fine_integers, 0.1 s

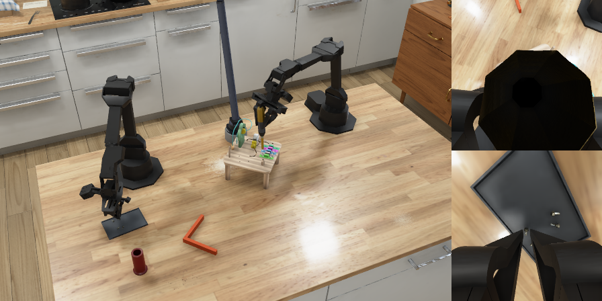R 301 -599 26, -1 0 -100, 91 -42 0, 9. L 257 -5 242, 14 -40 -91, -94 -33 0, 28. Camera 1589 -671 1310, -73 28 -63, 37 93 -1
30051,-59933,2619,-26461,-16901,90,942,25713,-514,24210,23255,-16431,5150,2778

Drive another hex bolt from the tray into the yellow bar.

30110,-59966,2587,-26485,-16915,66,990,25692,-453,24160,23246,-16448,5137,2257
